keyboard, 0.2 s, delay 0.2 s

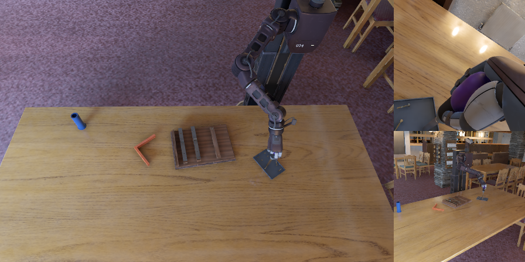R 391 1024 513, 16 99 -2, -11 0 -99, 22, tips 13 22 104, 19 54 104, 6 57 105, -9 36 47, -18 35 42. Base. Camera 1180, 1 85 52, 100 -2 0

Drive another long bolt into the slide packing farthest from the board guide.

> d2 s4 q8 x15 index 1 1 1
